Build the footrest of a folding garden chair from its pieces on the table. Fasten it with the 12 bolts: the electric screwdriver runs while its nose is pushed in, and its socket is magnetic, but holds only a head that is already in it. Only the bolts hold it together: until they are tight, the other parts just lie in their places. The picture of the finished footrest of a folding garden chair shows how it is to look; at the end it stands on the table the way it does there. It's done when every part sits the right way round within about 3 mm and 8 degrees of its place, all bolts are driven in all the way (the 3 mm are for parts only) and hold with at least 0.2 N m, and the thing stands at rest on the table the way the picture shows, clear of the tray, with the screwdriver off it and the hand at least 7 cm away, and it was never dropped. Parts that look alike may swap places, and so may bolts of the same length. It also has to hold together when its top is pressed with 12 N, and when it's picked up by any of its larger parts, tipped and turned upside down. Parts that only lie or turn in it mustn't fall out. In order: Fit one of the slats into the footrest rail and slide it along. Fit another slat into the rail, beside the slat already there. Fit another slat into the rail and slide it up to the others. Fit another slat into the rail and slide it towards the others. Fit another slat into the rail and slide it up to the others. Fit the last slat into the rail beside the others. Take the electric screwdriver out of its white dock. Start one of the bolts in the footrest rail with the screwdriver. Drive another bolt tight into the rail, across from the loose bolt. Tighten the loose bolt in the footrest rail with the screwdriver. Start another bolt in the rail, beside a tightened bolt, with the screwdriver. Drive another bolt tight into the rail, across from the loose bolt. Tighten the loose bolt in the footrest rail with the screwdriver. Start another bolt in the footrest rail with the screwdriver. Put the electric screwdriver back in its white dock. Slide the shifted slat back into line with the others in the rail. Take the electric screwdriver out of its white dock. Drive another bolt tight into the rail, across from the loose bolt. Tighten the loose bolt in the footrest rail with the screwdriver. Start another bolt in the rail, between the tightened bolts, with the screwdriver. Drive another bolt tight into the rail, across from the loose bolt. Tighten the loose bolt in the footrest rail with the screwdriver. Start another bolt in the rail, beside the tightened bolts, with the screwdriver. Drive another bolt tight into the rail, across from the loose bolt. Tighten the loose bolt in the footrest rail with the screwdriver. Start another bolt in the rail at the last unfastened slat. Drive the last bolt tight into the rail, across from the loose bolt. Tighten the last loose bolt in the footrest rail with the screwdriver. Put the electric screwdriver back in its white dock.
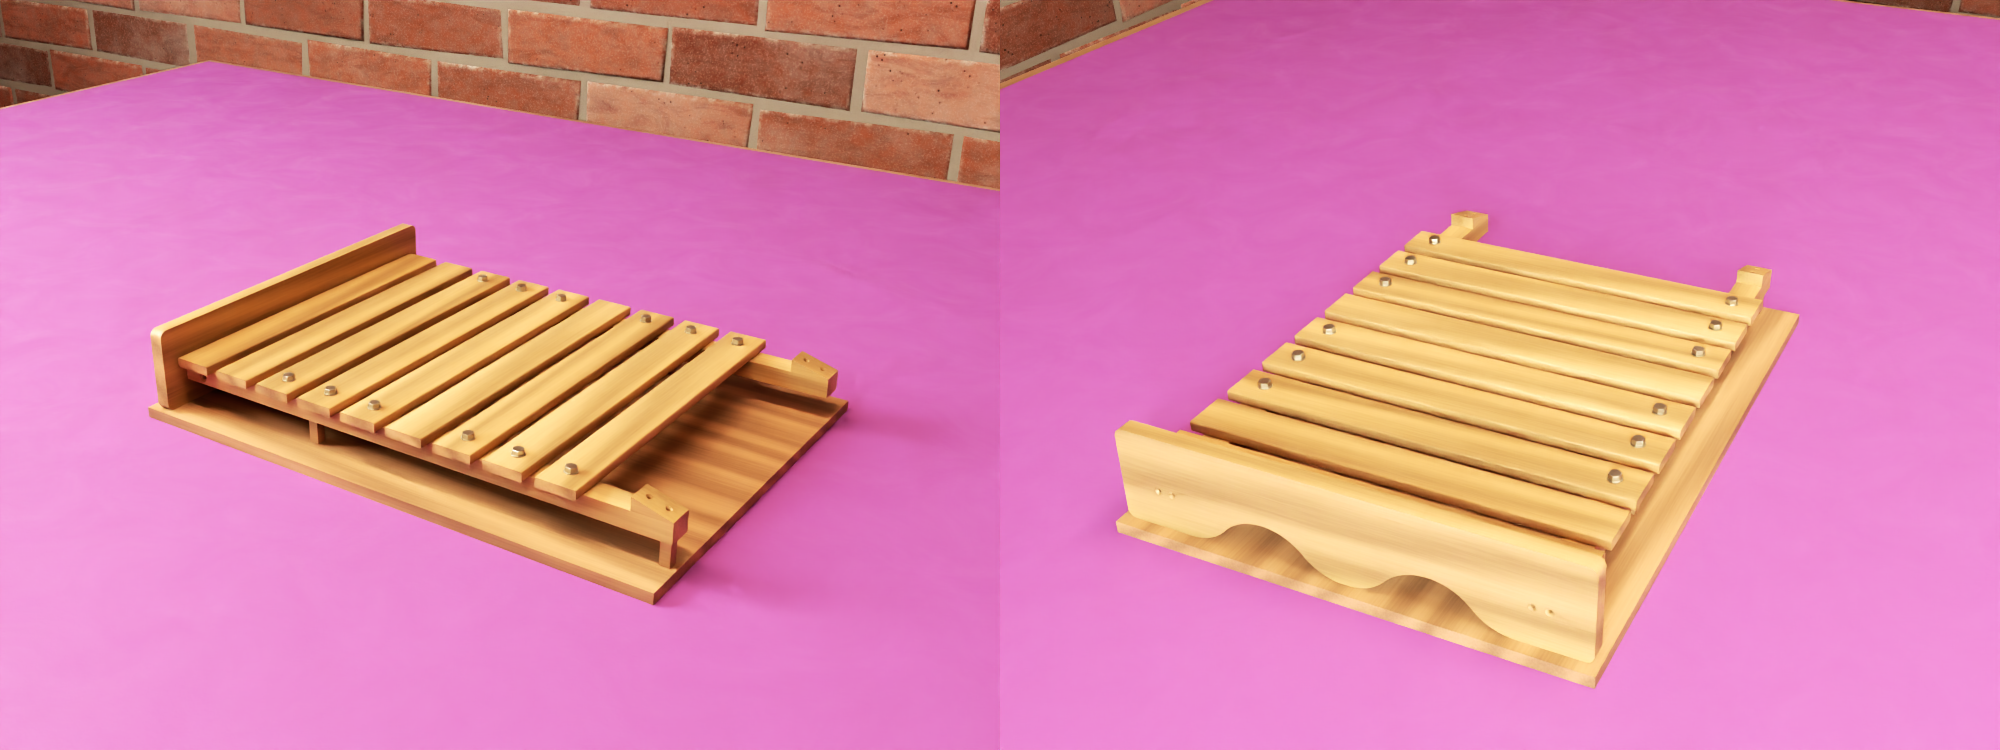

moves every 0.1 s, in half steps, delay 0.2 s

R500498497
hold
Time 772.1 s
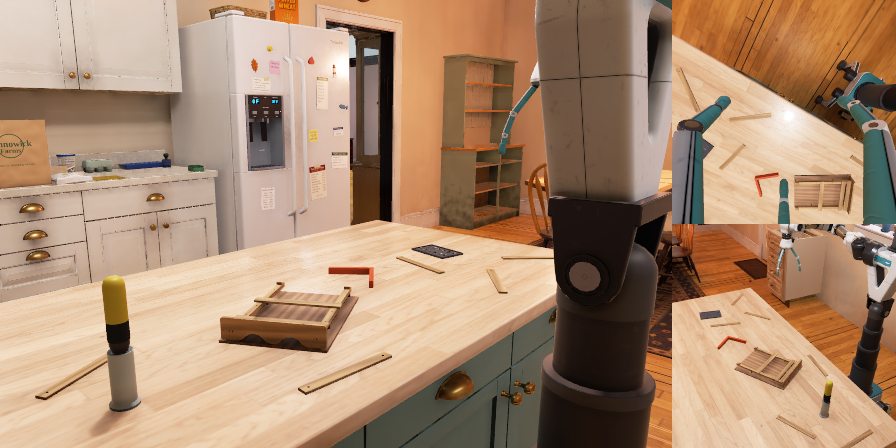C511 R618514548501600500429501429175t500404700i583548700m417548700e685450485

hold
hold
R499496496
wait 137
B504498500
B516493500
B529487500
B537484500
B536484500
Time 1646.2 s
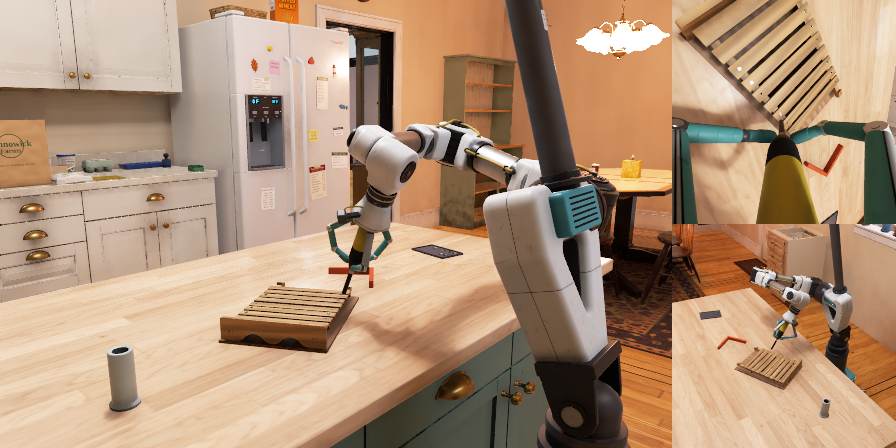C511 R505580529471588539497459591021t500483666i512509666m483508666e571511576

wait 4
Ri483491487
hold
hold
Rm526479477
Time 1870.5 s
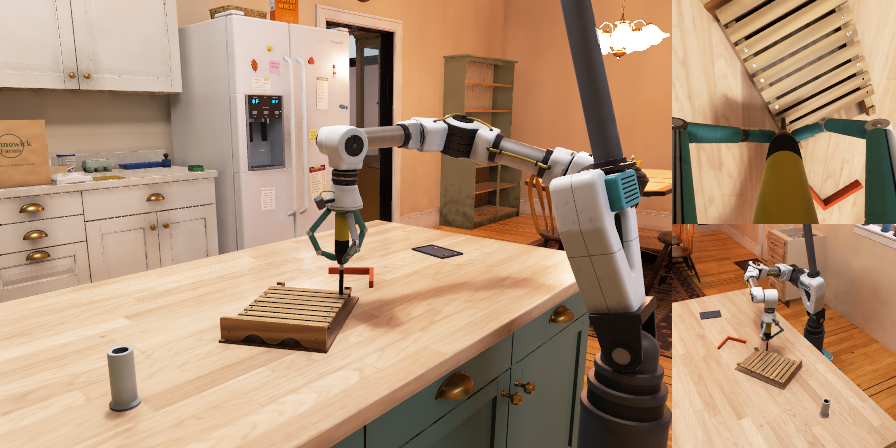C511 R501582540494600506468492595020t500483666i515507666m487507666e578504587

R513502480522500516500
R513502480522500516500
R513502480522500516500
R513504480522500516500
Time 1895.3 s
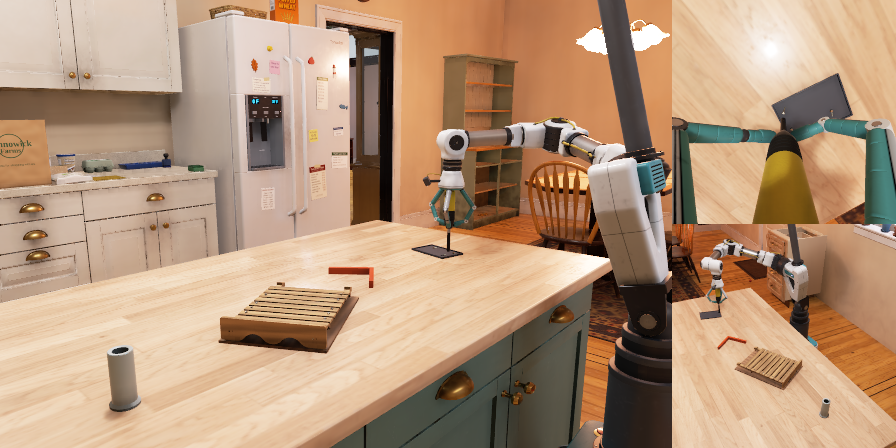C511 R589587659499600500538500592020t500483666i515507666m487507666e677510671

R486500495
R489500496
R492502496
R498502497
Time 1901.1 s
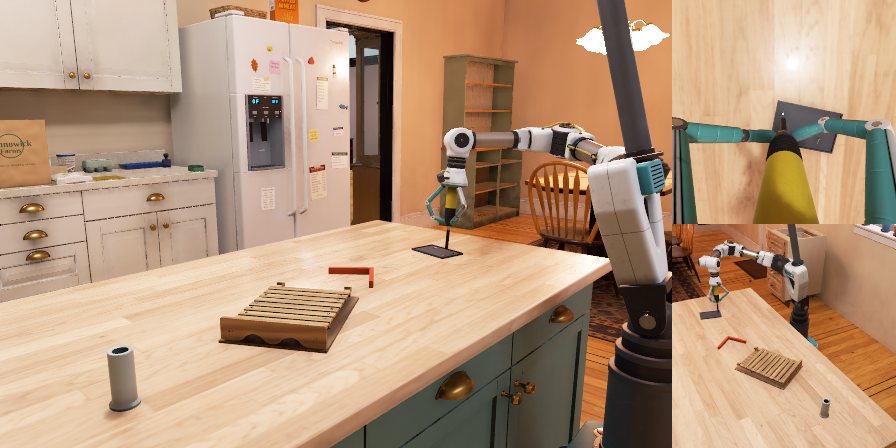C511 R590585662485598490481507598020t500483666i515507666m487507666e690516674

R534506514454558528500
R534512512451558525500
R531514511448556525500
R530518510444552523500
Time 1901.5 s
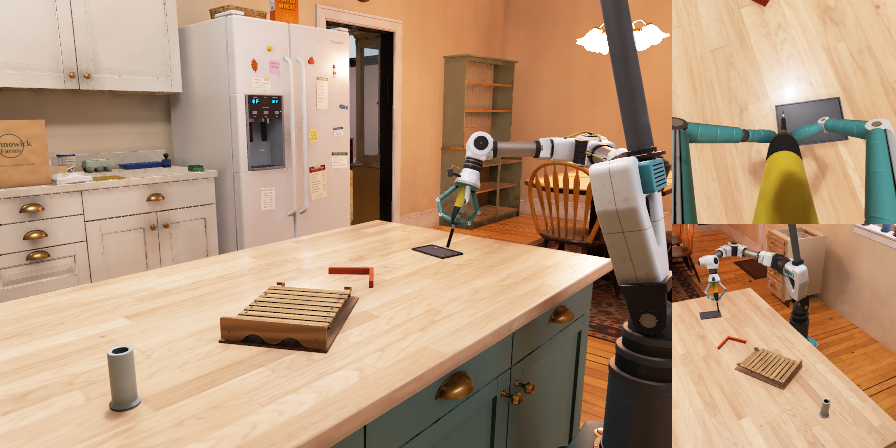C511 R593586664466591476507528596020t500483666i515507666m487507666e705522674

R529524508442550520500
R527528509438546518500
R523534507435544515500
R522536508436540512500
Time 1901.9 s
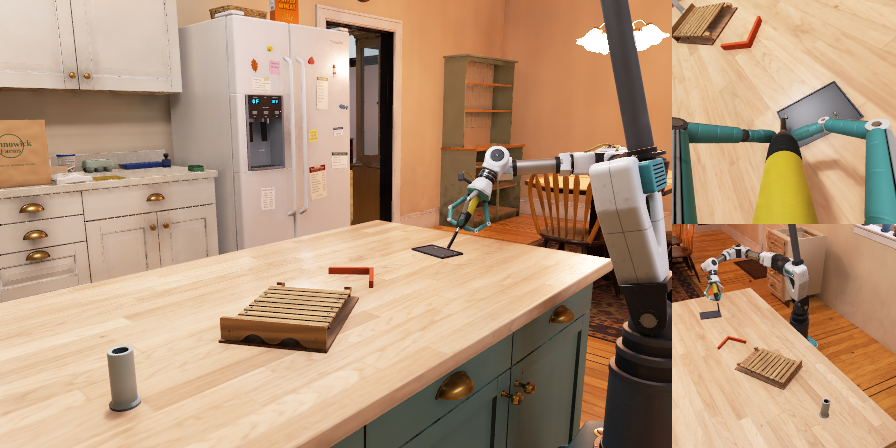C511 R597589665444573461531563572020t500483666i515507666m487507666e725533670

R521540507440534511500
R515536506449528509500
R510528503462520507500
R506516501475512504500i474482477
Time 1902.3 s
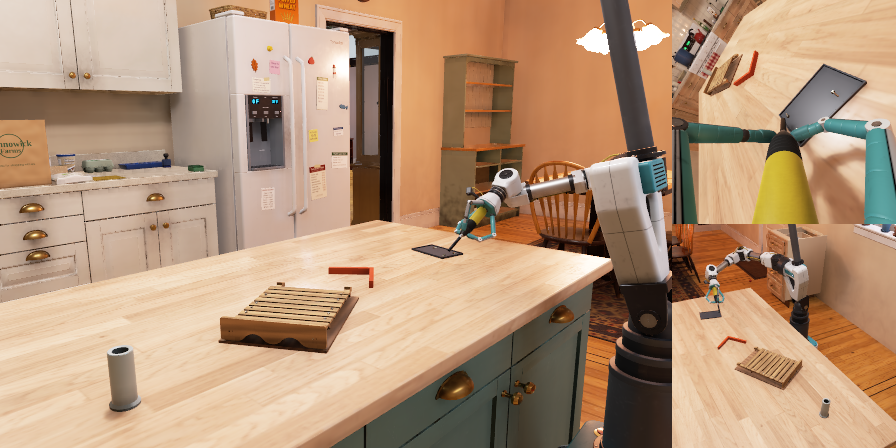C511 R599595665430552451537585538020t500483666i515507666m487507666e733540667

hold
hold
Ri473481476
hold
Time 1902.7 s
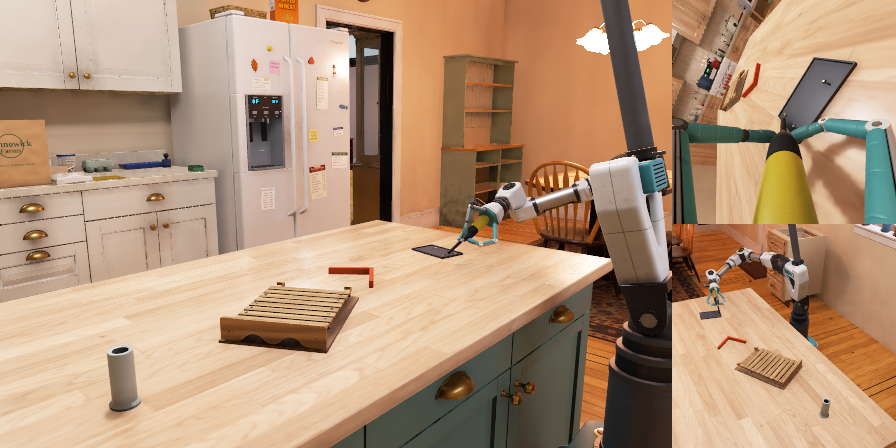C511 R600597666427545449537589526020t500483666i515507666m487507666e734542666

R500496497
Ri474482477
hold
hold
Ri473481476
hold
hold
Ri474482477
hold
hold
Ri473481476
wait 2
R500496497504500499500i474482477
R499494498510496503500
R497494500518490507500
R497494500527484512500i473481476e491496505
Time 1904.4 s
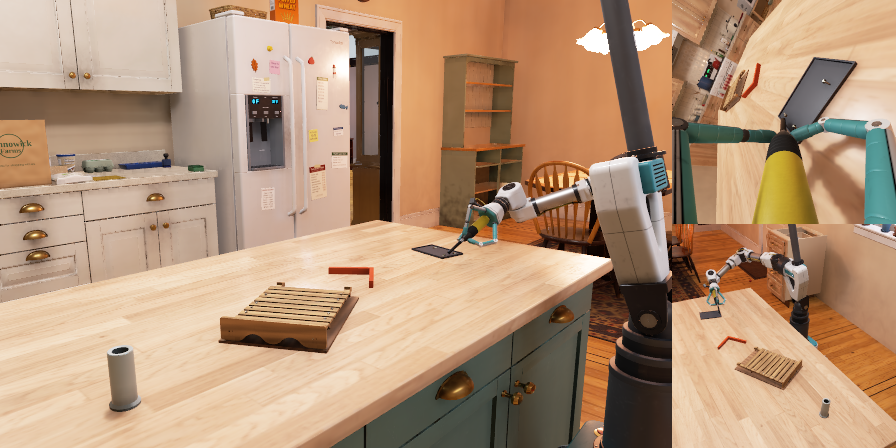C511 R600597666427546450537589527020t500483666i515507666m487507666e734542666

R496496501534480514500
R496496501538480516500
R496496501538480516500i474482477
R496496501535480516500
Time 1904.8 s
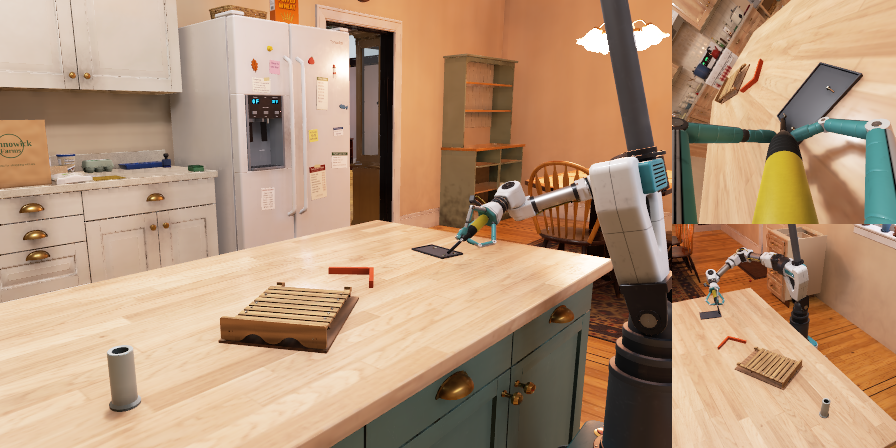C511 R599597666428548450528586543020t500483666i515507666m487507666e733541667

R498494501531480514500i473482476
R498494501524484512500
R500494500518490507500
R499496498
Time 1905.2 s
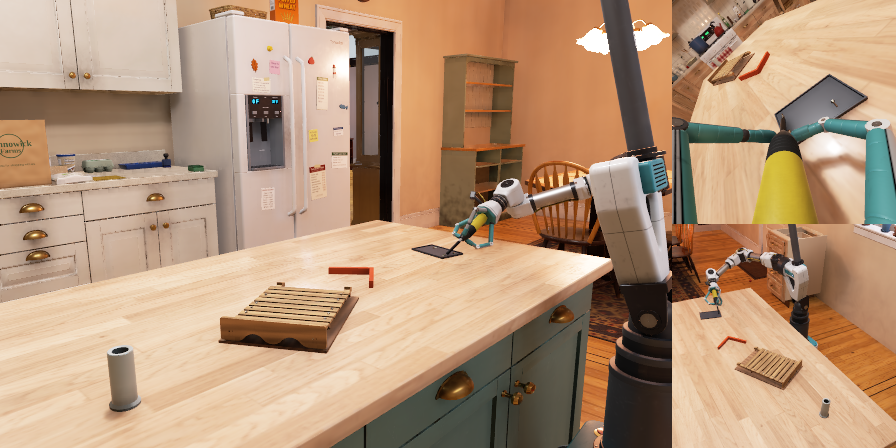C511 R599597667429550451515579560020t500483666i515507666m487507666e732541667

R499494498506498501500
R500496497
hold
hold
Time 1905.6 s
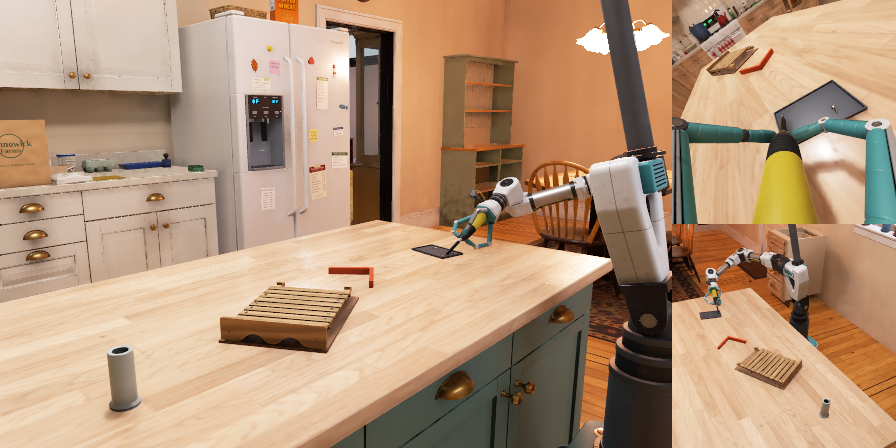C511 R598597667429552452510575566020t500483666i515508666m487507666e732541667

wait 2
R500498497
R500502497
R500504497
R502506499
R502506499i473481476
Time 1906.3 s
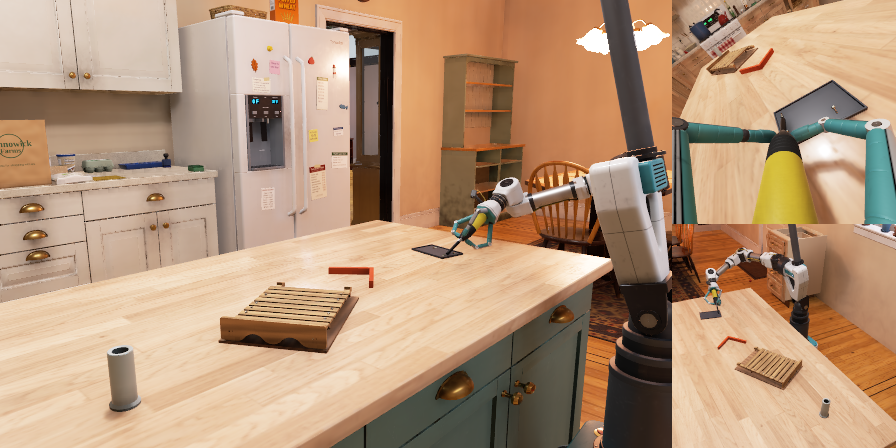C511 R598597667429552452509574566020t500483666i515508666m487507666e732542667

R500494497
hold
Ri473482477
Rm519489486
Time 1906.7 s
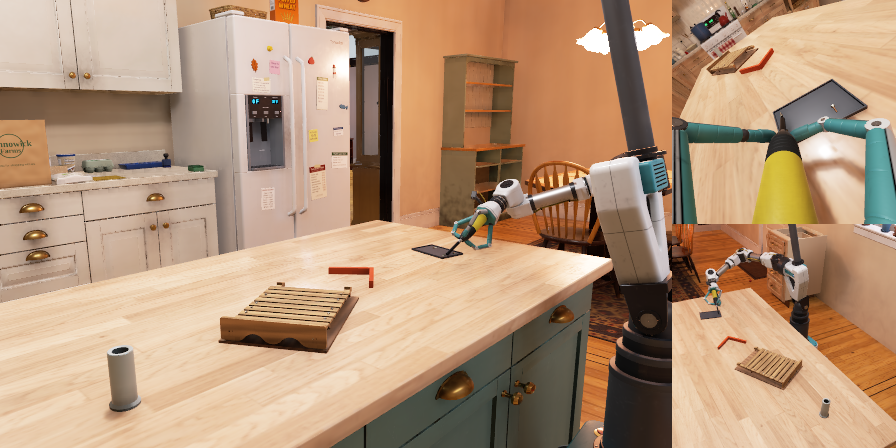C511 R598598667429551452509575566020t500483666i515507666m487507666e732542667

hold
R500496497
hold
hold
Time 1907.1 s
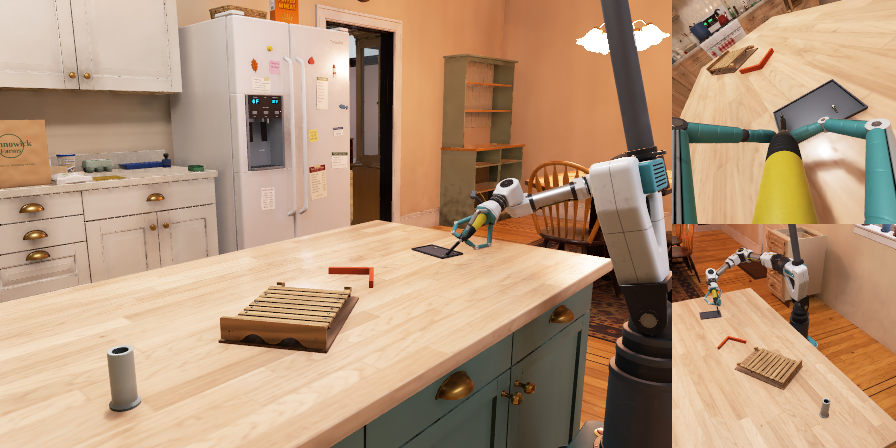C511 R598598667429551452509575566020t500483666i515507666m487507666e732542667

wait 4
Ri473482476
hold
hold
hold
R498498497
R494498495i473482477
R491498492
R490496490i473482476
R489496489
R489496489
